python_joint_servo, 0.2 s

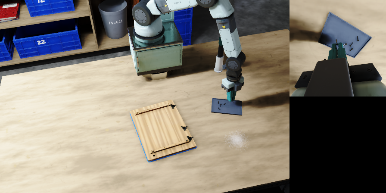R joints -44 55 -1 103 -5 18 32, 365 300 49, 7 1 -100, 28 -96 1, 6. Camera 1352 -247 1173, -70 9 -71, 18 98 -6
arm.servo_j([-0.768, 0.964, -0.015, 1.793, -0.093, 0.322, 0.559])
arm.gripper.move(0.006)

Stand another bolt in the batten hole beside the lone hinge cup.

arm.servo_j([-0.742, 0.907, -0.023, 1.867, -0.192, 0.396, 0.431])
arm.gripper.move(0.000)
